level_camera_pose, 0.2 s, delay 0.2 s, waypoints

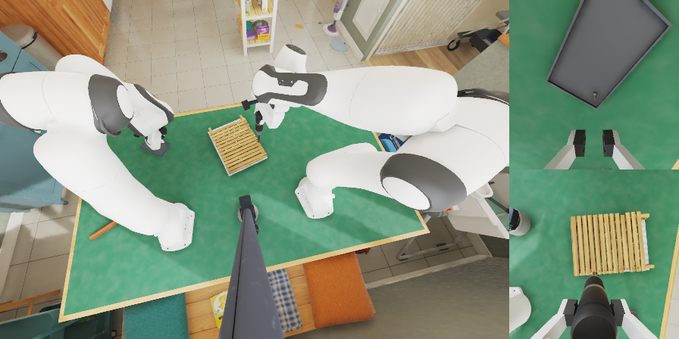R 21 601 478, -37 92 -15, -39 -1 92, 36. L -514 814 503, 6 100 -4, -16 5 99, 19. Camera 887, 0 93 36, 100 0 0
R505650370463592485461499592036 L372704376506600496484505599019

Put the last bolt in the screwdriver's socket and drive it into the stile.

R505650370463592485460499592000 L366712374500600500480500598019
